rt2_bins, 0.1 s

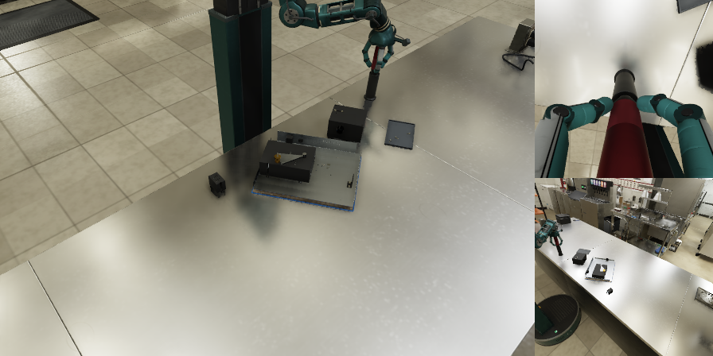R 362 258 141, -1 0 -100, -32 -95 1, 34, tips 0 -23 153, 23 13 153, -22 13 152. Base. Camera 1154 -1002 932, -54 48 -69, 67 74 0

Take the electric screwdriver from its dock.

0 128 128 128 128 128 128 203 128 130 127 125 127 127 128 128 128 128 128 128
